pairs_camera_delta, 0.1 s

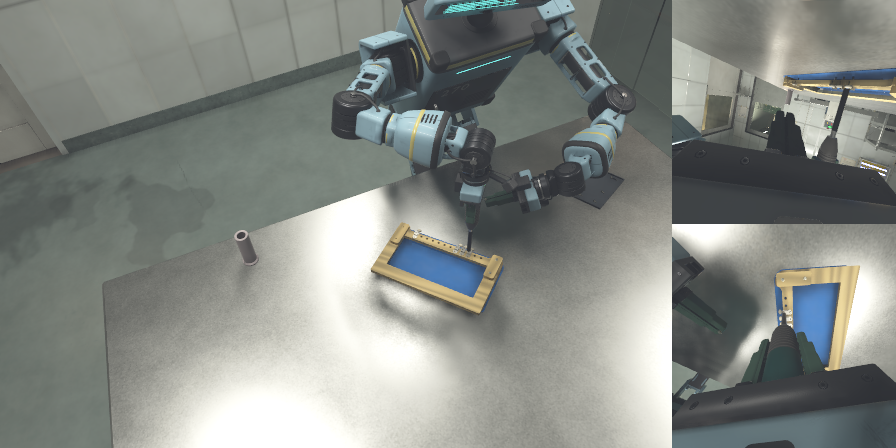R 342 -29 1326, 13 66 74, -36 73 -58, 36. L 422 -62 1452, -90 26 34, -2 76 -65, 2. Base. Camera 1197, -12 -65 -75

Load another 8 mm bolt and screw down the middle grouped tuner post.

R: position x=-1 y=-2 z=-2 rotation rx=-0.1 ry=-0.1 rz=+0.1 grip=-36 | L: position x=+0 y=+0 z=+0 grip=-1 | base forward=+0 left=+0 turn_left=+0.0
